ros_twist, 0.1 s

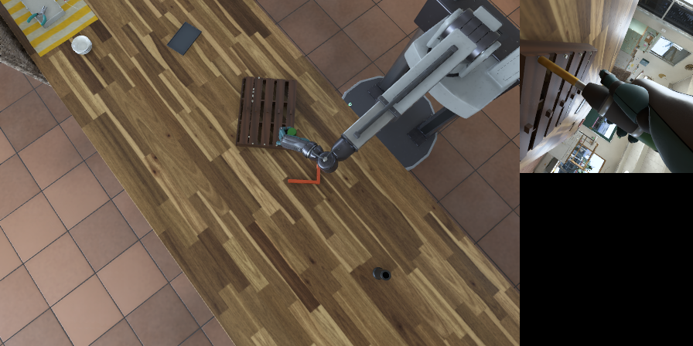R 659 -186 166, -47 -85 -26, 88 -45 -11, 0, tips 64 97 78, 21 43 87, 5 34 82, -11 34 77, -28 41 73. Base. Camera 1005 122 1434, -11 -17 -98, -79 61 -2

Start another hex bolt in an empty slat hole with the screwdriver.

twist: {linear: {x: -0.014, y: 0.000, z: 0.001}, angular: {x: -0.01, y: -0.15, z: -0.01}}
gripper: {position: 0.000}
thumb: {thumb_x: 0.000, thumb_y: 0.000, thumb_z: 0.000}
index: {index_x: 0.000, index_y: 0.000, index_z: 0.000}
middle: {middle_x: 0.000, middle_y: 0.000, middle_z: 0.000}
ring: {ring_x: 0.000, ring_y: 0.000, ring_z: 0.000}
little: {little_x: 0.000, little_y: 0.000, little_z: 0.000}
cmd_vel: {linear: {x: 0.000, y: 0.000}, angular: {z: 0.00}}
